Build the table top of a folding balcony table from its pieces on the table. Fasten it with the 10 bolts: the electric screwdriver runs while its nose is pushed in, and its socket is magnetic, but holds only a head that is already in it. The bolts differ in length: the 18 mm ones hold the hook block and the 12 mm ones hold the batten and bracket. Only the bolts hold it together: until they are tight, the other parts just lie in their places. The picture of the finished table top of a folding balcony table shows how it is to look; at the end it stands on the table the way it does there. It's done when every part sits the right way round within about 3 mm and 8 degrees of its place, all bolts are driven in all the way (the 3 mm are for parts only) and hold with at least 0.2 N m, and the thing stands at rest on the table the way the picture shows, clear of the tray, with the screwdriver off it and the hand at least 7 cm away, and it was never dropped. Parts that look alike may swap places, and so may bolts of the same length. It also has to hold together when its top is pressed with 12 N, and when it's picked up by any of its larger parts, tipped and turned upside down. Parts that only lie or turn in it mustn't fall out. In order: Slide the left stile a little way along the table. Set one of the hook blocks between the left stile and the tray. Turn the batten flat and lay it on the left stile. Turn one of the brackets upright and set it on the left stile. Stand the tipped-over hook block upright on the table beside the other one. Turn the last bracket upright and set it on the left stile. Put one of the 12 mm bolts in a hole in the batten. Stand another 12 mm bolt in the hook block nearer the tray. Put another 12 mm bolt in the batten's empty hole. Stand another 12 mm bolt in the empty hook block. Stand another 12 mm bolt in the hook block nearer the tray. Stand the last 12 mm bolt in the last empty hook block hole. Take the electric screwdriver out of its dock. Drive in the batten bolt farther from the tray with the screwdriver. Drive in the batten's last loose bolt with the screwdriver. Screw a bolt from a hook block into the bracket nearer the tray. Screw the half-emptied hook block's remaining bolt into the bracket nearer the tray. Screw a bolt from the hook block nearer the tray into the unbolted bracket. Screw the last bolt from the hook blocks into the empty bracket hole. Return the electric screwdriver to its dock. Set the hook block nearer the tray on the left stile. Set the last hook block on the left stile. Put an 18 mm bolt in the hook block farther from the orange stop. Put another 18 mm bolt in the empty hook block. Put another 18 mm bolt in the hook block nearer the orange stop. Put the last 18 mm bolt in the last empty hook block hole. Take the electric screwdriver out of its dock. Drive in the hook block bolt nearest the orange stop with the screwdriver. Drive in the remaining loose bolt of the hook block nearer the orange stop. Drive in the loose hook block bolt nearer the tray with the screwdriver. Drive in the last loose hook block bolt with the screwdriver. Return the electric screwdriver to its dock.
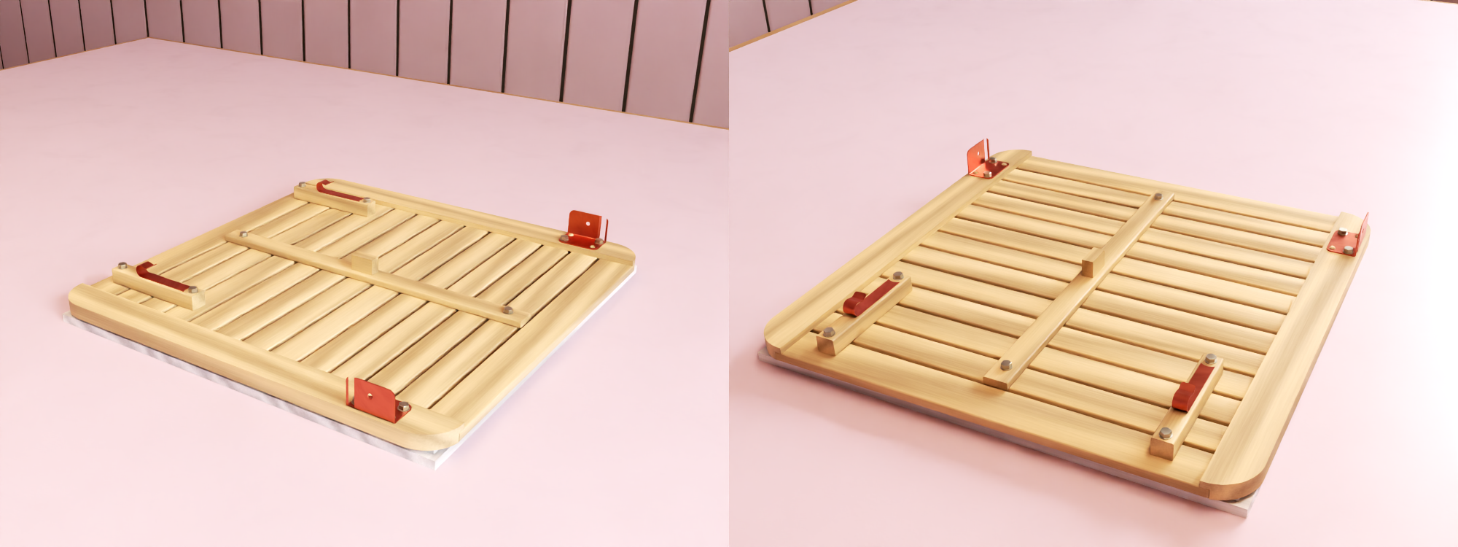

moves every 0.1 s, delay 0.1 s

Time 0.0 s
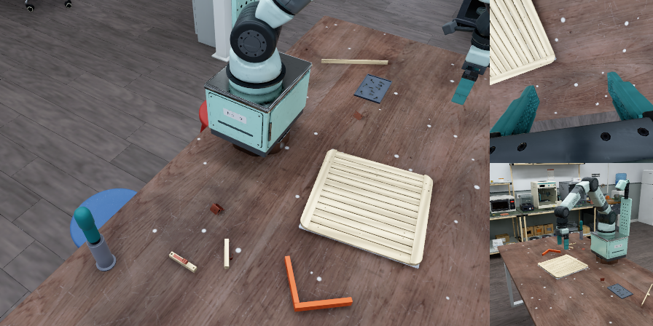C546 R638653462500600500554500584094e567557476

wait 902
R495496499
R488492498500499501500
R476500495501499503500
R464512493502498504500
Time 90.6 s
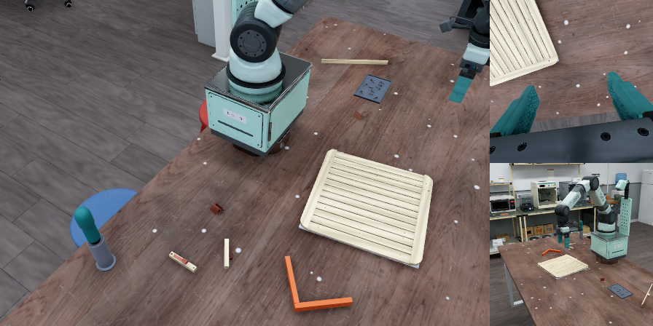C546 R635651461499600500553501585094e565556476

R456519491502498504500
R454521490502498505500
R454523490502497505500
R454525491502497505500
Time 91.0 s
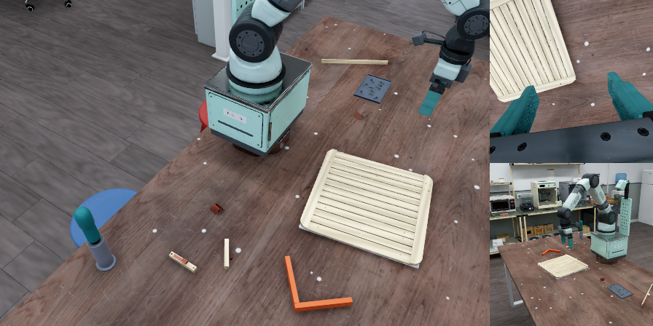C546 R615660457492600503551501586094e559552474

R452526490502498505500
R455524490502498504500
R454526490502498505500
R455527490502498505500
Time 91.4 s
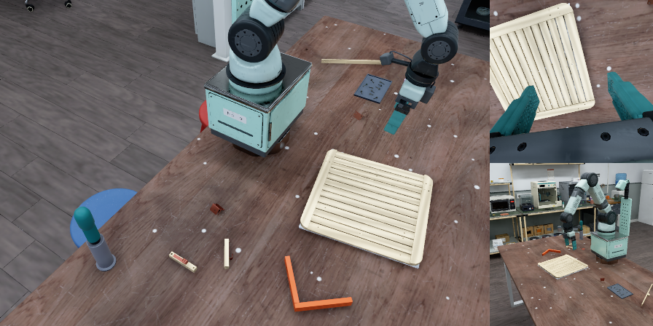C546 R595671453486599506547502588094e555550470

R455527490503498505500
R455527491503497504500
R455528491502497504500
R457528491502498504500
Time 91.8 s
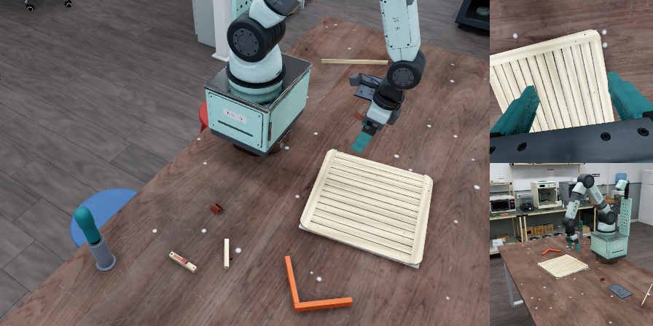C546 R575683449479597509544501590094e556553463

R458529491502498504500
R459530492502498504500
R461531492502498504500
R463532492502499504500
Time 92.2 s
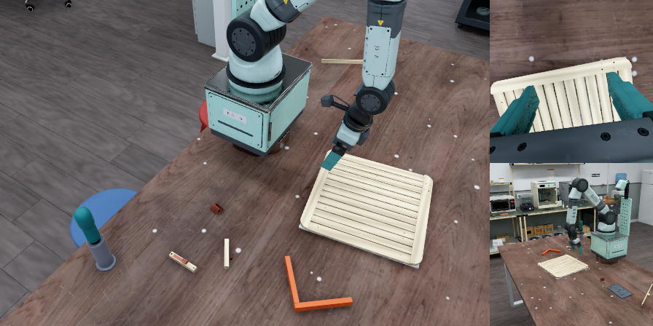C546 R557696446473595512541500591094e559559453

R471530495501499503500
R478528496501499502500
R487524497
R495518499
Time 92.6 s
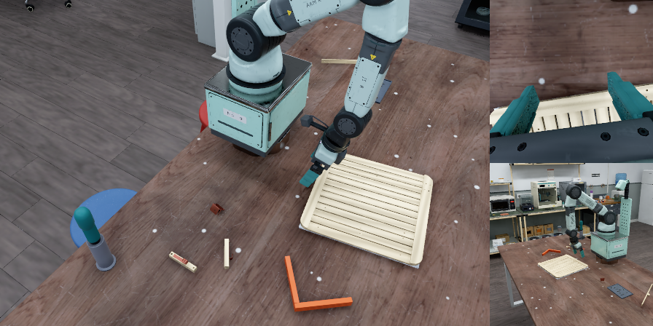C546 R545709444469594514540499592094e565571442

R499511500
hold
hold
hold
hold
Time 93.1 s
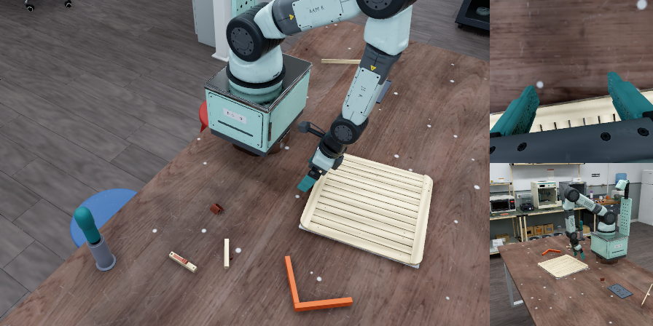C546 R545713444469594514540499592094e567577440

R500501500
R499505500500499501500
R499511500
R500513500
R500511500
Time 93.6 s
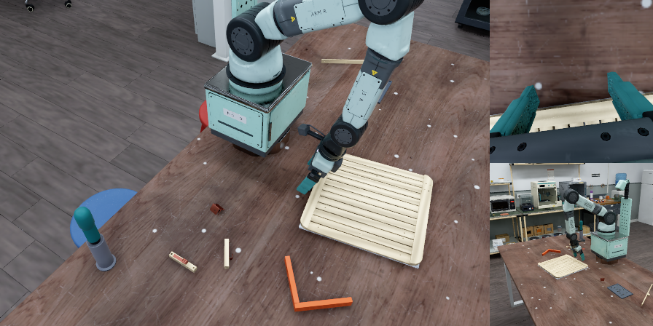C546 R544716444468594514539500592094e569579440

R500509500
R501506500
R503503499
R506501497
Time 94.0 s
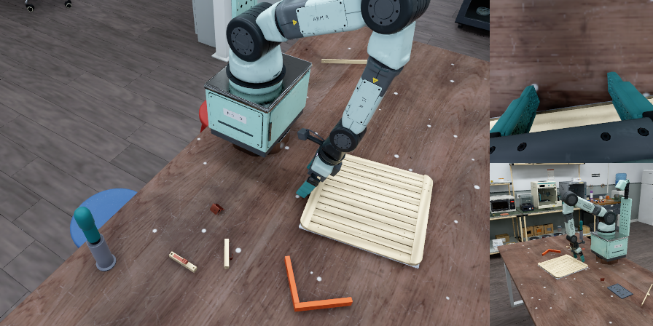C546 R545720444468594514539500592094e571583438

R509500496
R511500495
R514500494
R516500493
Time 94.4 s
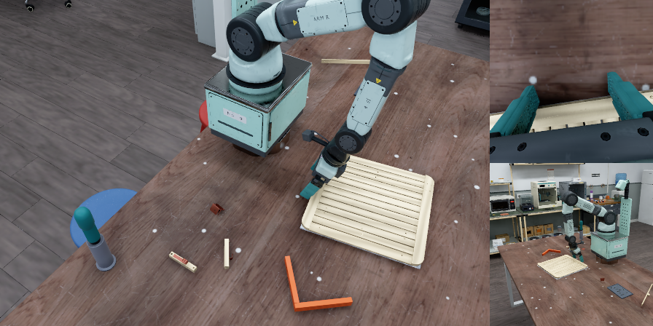C546 R548720442467594514539500592094e571583439

R514500494
R514500494
R514500494
R514501495
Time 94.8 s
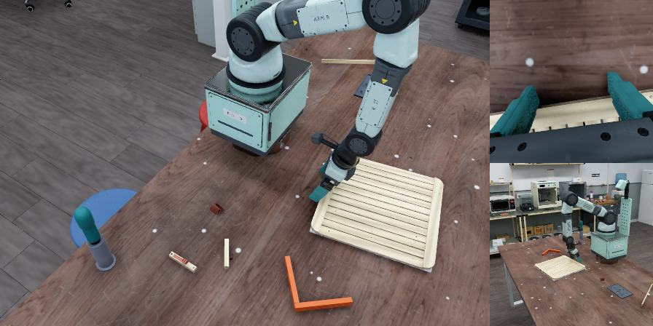C546 R554720440468594514539500592094e572583439

R513501495
R514501494
R509501495
R504500498
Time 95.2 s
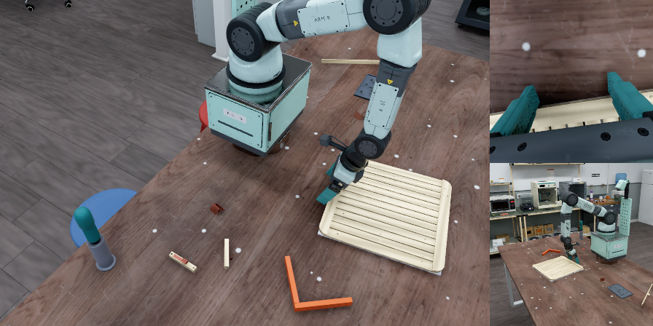C546 R559720438468594514539500592094e572584439

R499499500
R496496501
R495488502
R497481501
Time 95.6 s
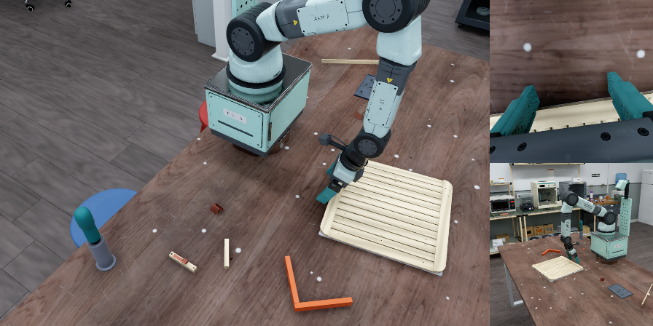C546 R558718438468594514539500592094e572583440

R498485501
R499494500
hold
R500500500
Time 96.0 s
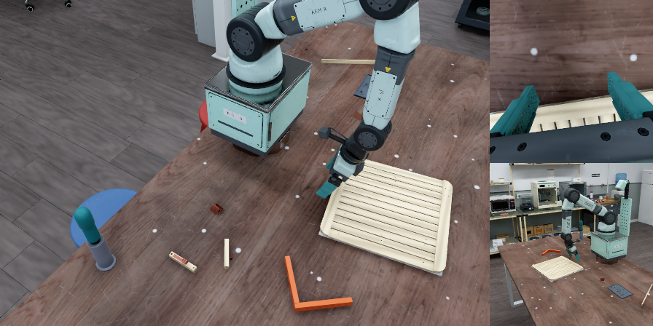C546 R557713438468594514539500592094e569577441

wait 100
R499495500
R497485499499501500500
R491478494498505500500
R481476485496511499500
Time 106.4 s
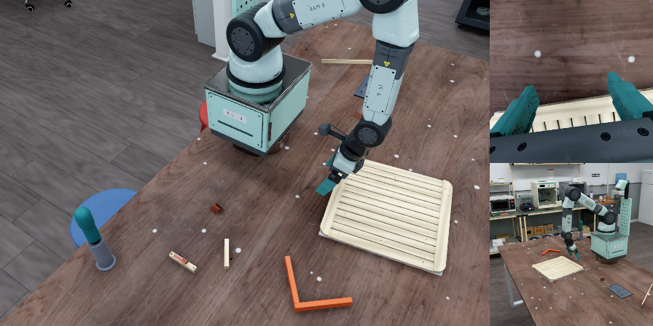C546 R556709438468594513540501592094e568575442

R470478479494516499500
R464483476492519499500
R461488473492521498500
R460492473493521498500
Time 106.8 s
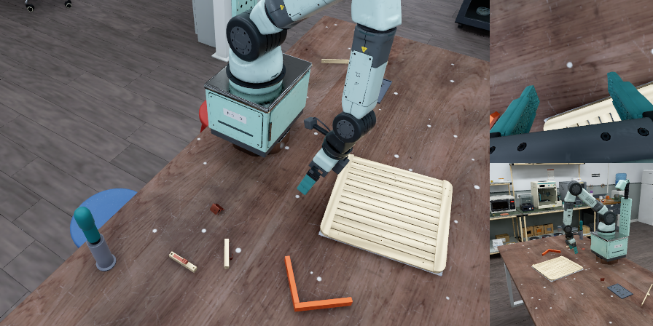C546 R543700428473596511562508578094e557565441

R459495473493522499500
R458496472493522498500
R459497472493522498500
R458498472493522498500
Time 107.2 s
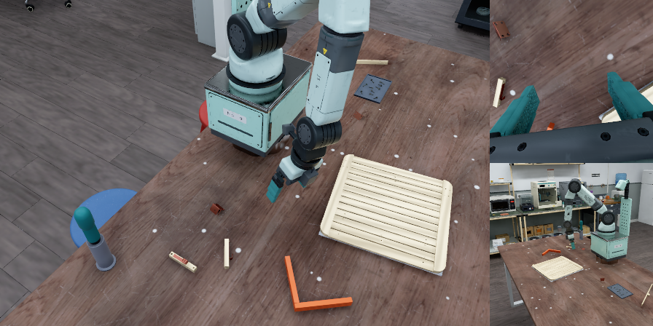C546 R525698417480598509584512553094e543562434

R458499472494522498500
R458500474495522498500
R457502475495522497500
R456503474495522497500
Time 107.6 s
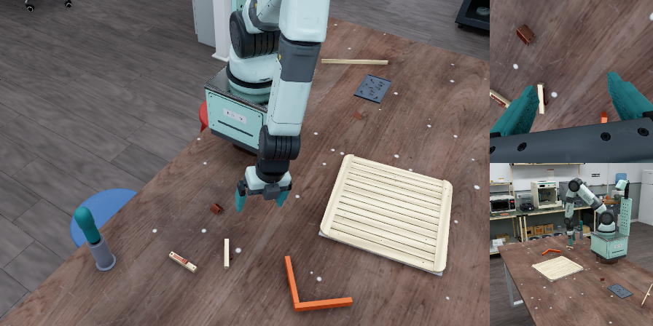C546 R506698405486599507597513521094e527562426

R457504475495521497500
R459506476496521497500
R457507475496522497500
R458508476497522497500
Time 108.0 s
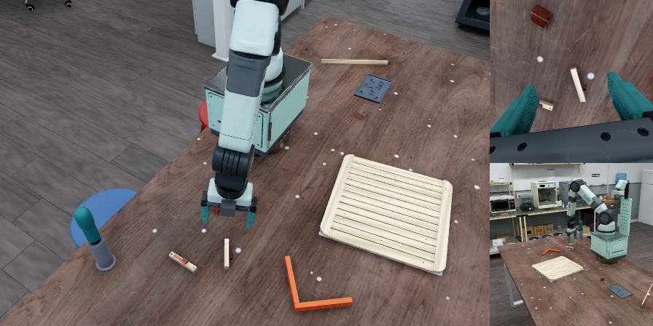C546 R488700394492600504599508487094e508566421

R459510477497521497500
R459514478497521497500
R464517481498518497500
R470519485498514498500
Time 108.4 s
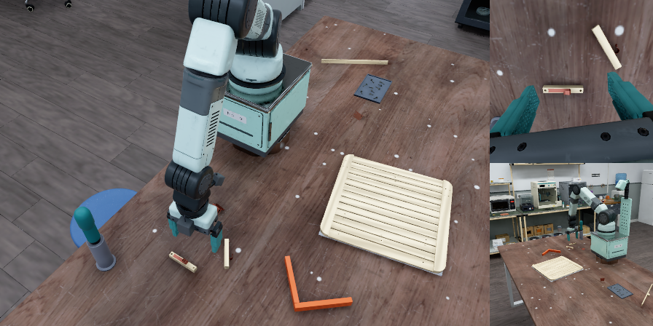C546 R470706385498600502590503456094e492573416

R480520490498510499500
R489520494499506499500
R496515497
R500507499
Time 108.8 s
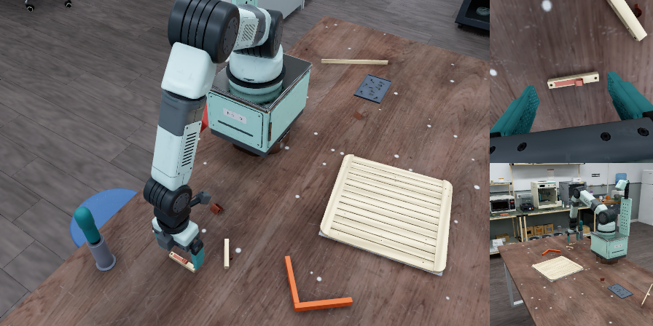C546 R462714381500600501583500445094e484582413

hold
hold
R500500500
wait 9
R500502500500501500495
R500505498
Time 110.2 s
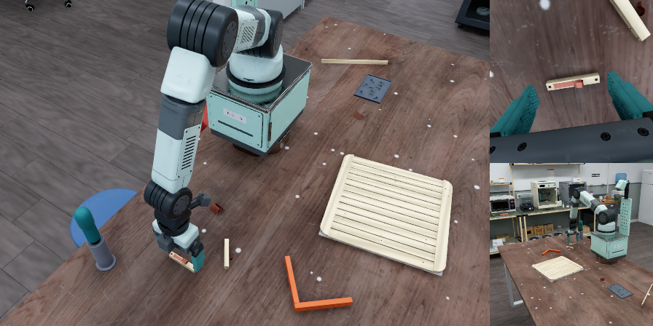C546 R462715381500600500583500445094e483584412

R500508497
R500510499
R500509500
R500508500
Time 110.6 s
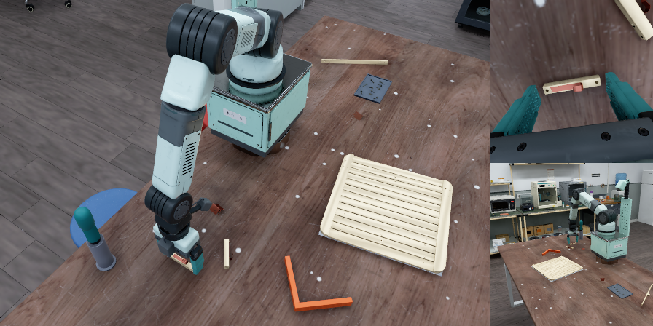C546 R462719380500600500583500444089e483587411

R500507500
R500506500
R500503500499500500460
R500502500499500500460
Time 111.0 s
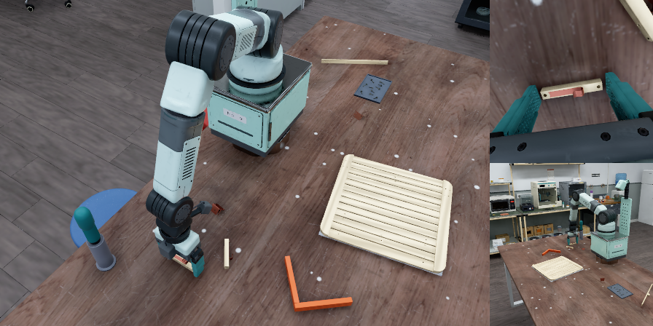C546 R462721380500600500583500444089e482589410

R500500500500500500460
R500500500500500500490
R500500500500500500490
R500500500500500500490
hold
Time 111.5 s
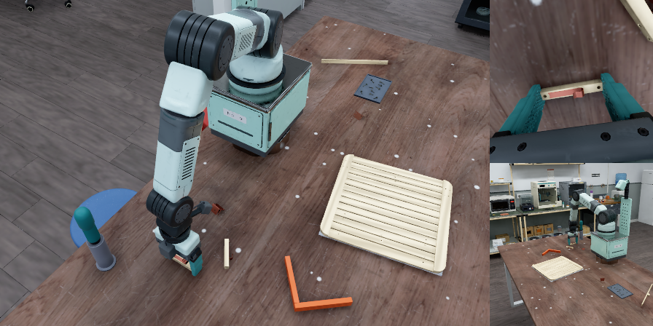C546 R462721380500600499583500444078e482589410

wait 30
R500499500
R502491500
R506481499
R521477497500499500500
R537479496501498500500
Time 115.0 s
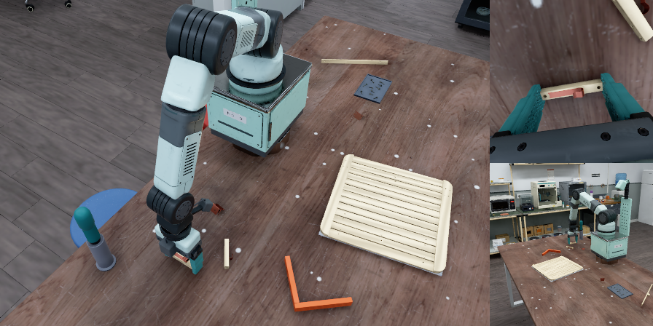C546 R463717380500600499583500444078e483586411

R548482496501498500500
R553486497500497500500
R556490499500497500500
R554493502500497500500
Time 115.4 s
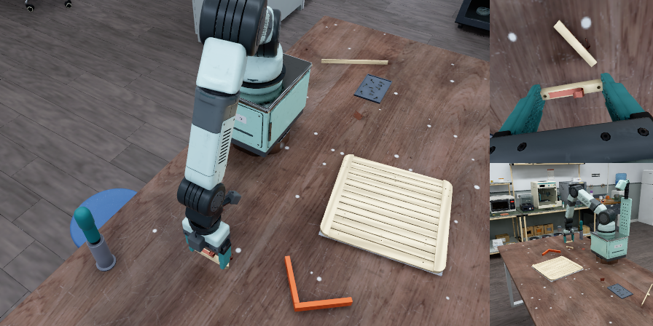C546 R483709378500600500585500447078e498578412

R554494505500497500500
R554494508500497500500
R554495511
R553497512500498499500
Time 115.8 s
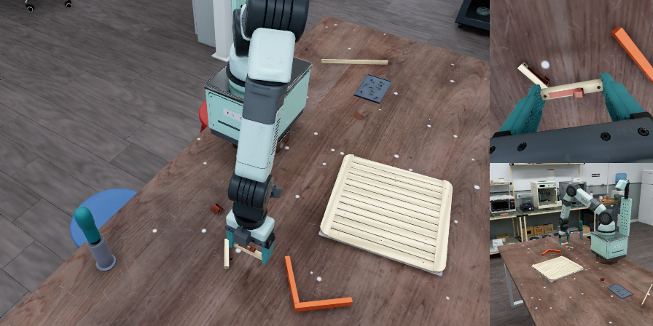C546 R506706380499600500587500451078e515574414

R552497514500497499500
R554497517500497500500
R551498521500497500500
R549498523500497500500
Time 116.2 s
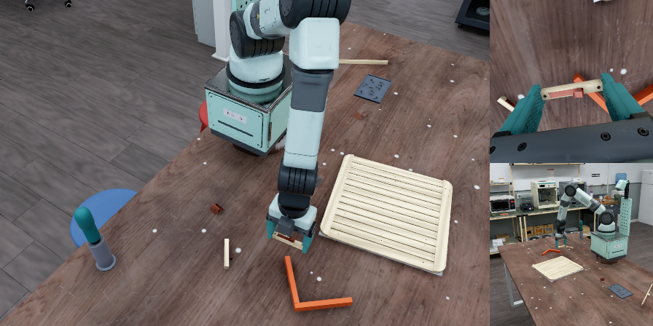C546 R529705386500600499589500454078e532572419

R548498525500497500500
R549498527500497499500
R545499528501497499500
R545500531501497500500
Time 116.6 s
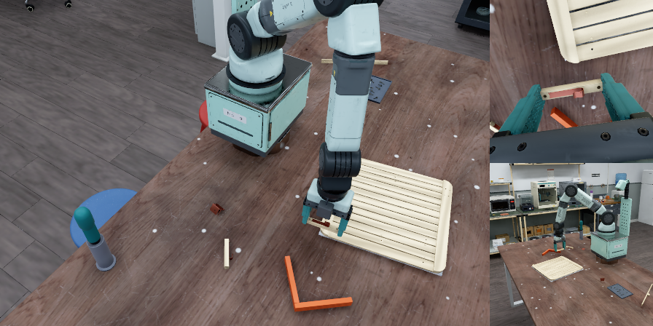C546 R551704397500600499591500458078e546570428

R544500533500497500500
R542500534500497500500
R541501537500497500500
R540502540500497500500
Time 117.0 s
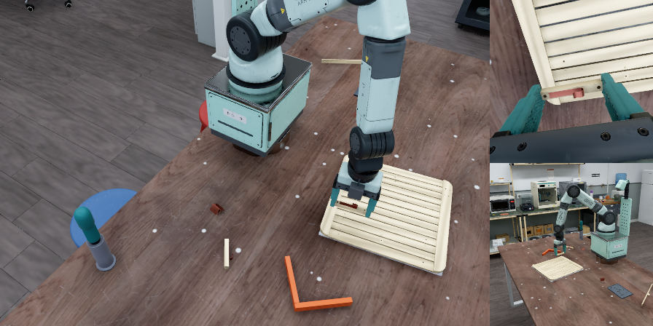C546 R570704410500600500593500462078e560570439

R537503542
R534503543500498500500
R532503544500497500500
R531503545500497499500
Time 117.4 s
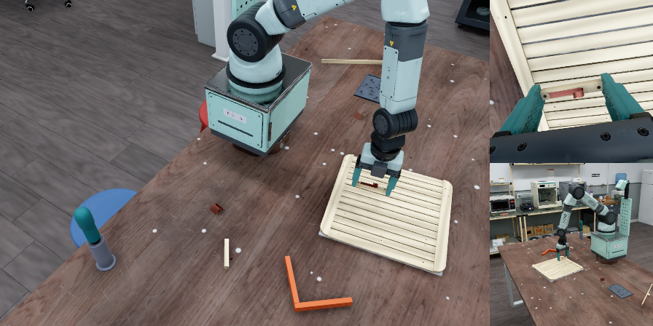C546 R586705428500600499594500466078e571570454

R529504548500497499500
R526505549501496500500
R523506549501497500500
R521507551500497500500
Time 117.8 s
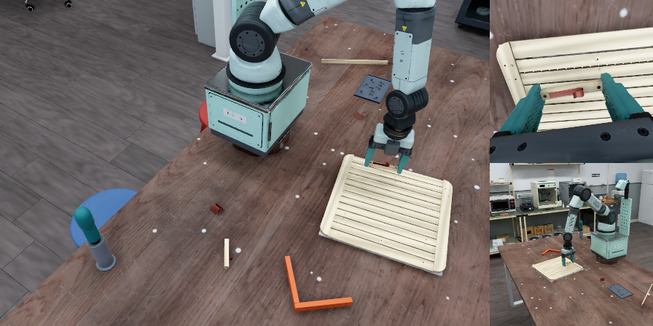C546 R599707449500600499595500470078e579572469

R518509550500497500500
R515511547500497499500
R512514542500497499500
R508517535500498500500
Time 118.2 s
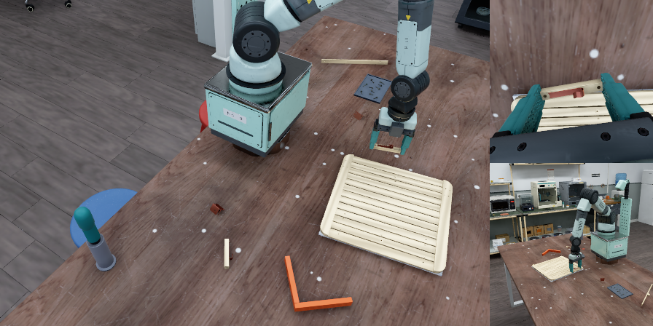C546 R607711470500600499597500475078e584575486

R505518521
R502516509
R500511503
hold
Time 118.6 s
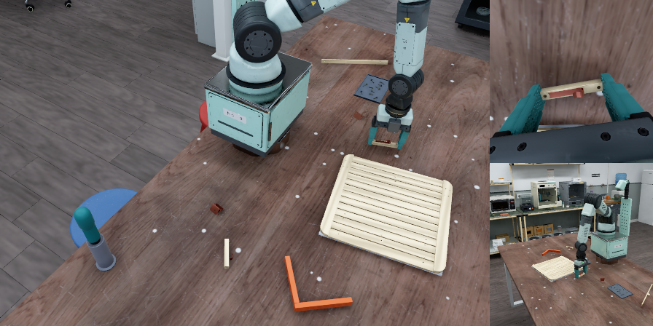C546 R610719480500600499597500476078e588582492

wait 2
R500500500
hold
R500502500
R499503499
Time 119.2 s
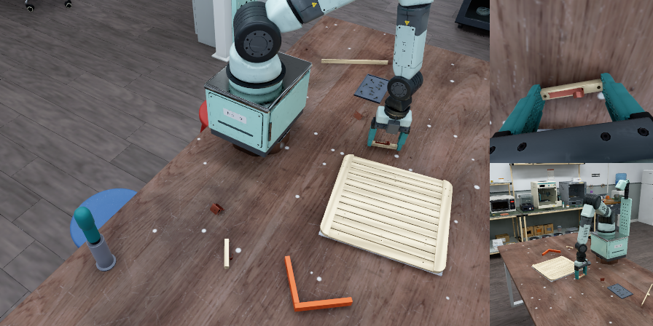C546 R610720481500600499597500476078e589583492

R499504499
R500504500
R501503500
R500503500
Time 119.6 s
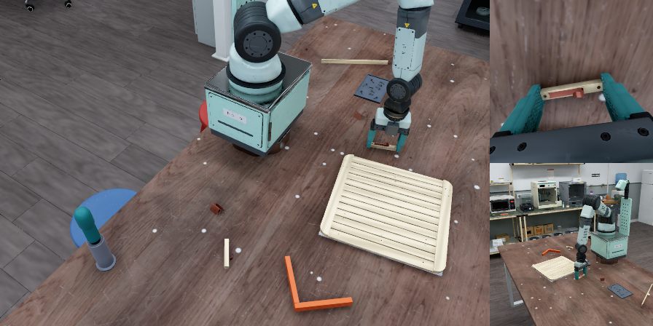C546 R609721480500600499597500476078e589584491

R500503500
R500500500
hold
hold
hold
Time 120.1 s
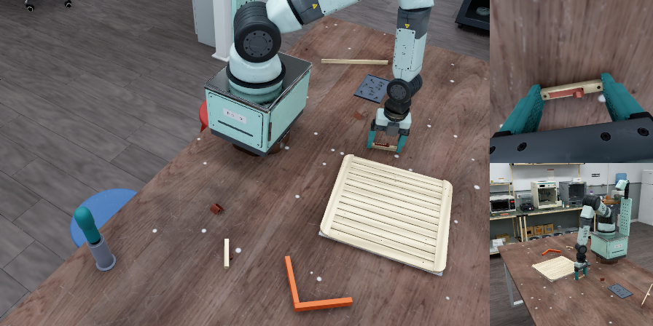C546 R610721480500600499597500476078e590584491

hold
hold
R500500500500500500514
R500500500500500500511
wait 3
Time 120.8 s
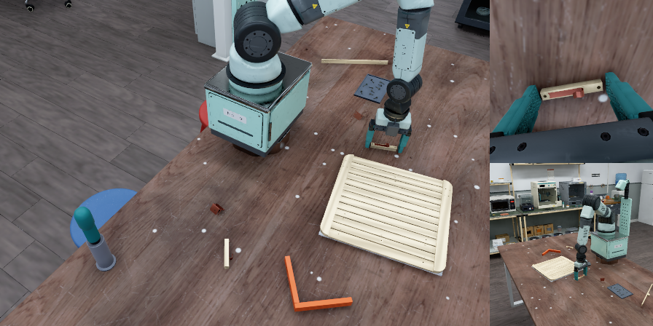C546 R610721480500600499597500476089e590584491

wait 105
R500494501
R500484503
R500477513
R501474528499499500500
R500476542499498500493
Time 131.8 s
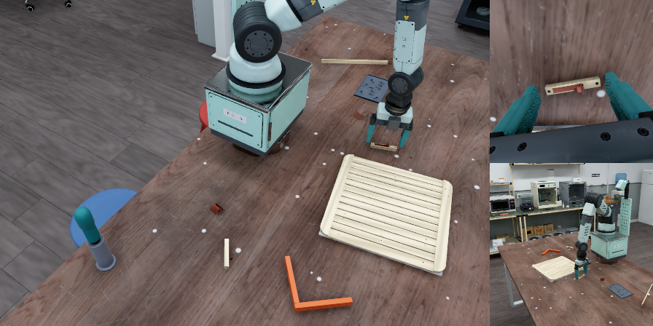C546 R610715483500600499597500476089e587579495

R500480550499497500500
R499486552498498500485
R499489553498498501500
R499491554499497501493
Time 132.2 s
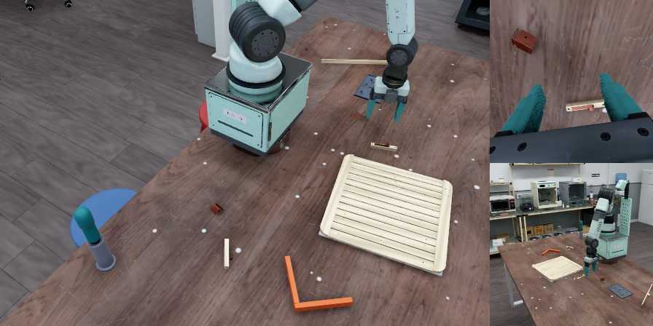C546 R610707503500600497598499479074e578573516

R499492553499497500500
R499494554499498500493
R499495555499498500500
R499496555498498500493
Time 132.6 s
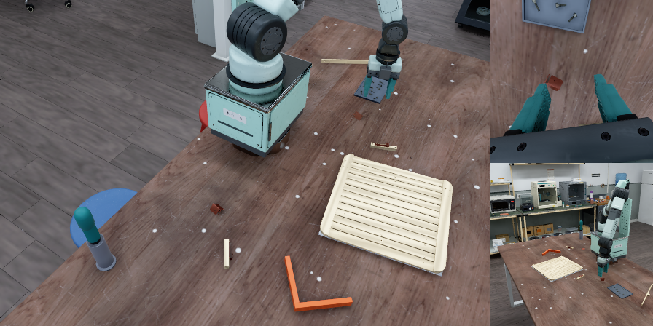C546 R609703526500600495599499483060e568574535

R500497555499498500500
R500499556499497500493
R500500554499497500500
R499501555499497500492
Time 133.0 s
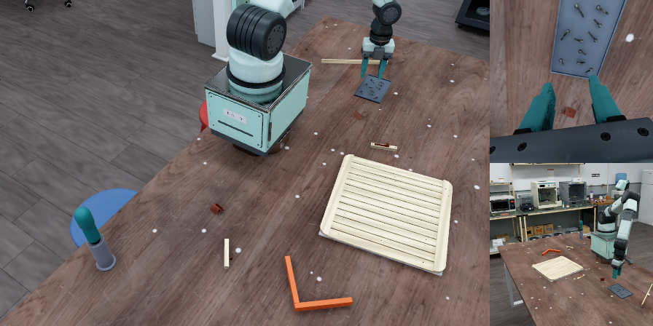C546 R610702550500600493599499486046e559580550

R500501552499498500500
R500502554499498500500
R499505554499498500500
R499508553499497500500
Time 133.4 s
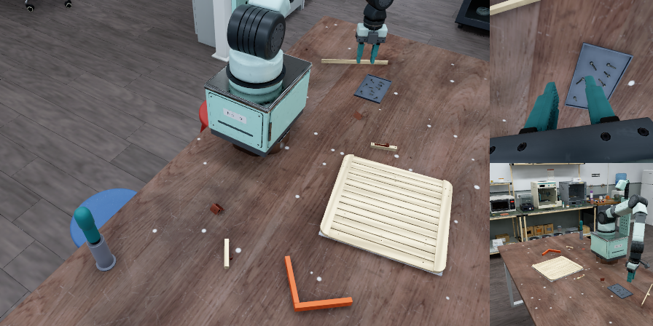C546 R610702574500600491599499490038e552589560

R499511551499497500500
R500514546499498500503
R499518538
R500519525500499500500
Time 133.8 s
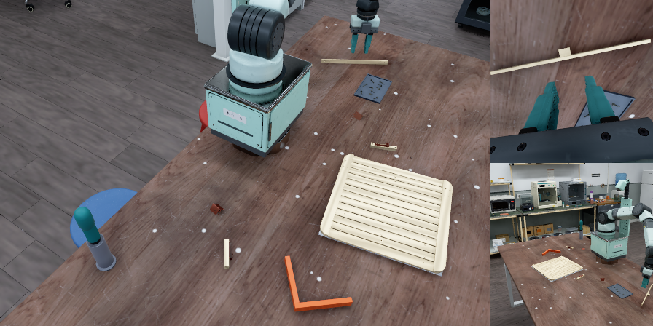C546 R609707596500599488600499494038e551604567

R500519513501499500495
R500515505
R501507501
R501502500500500500505
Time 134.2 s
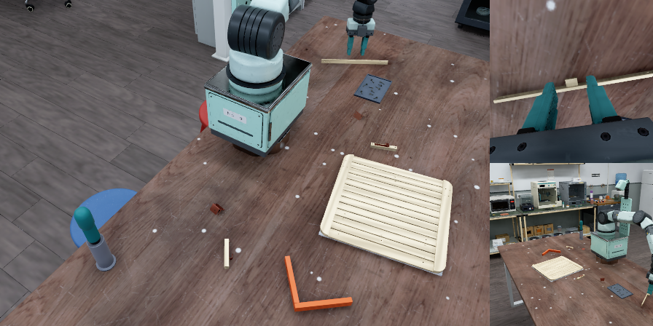C546 R609714603500599489600499495041e553614568

hold
hold
hold
hold
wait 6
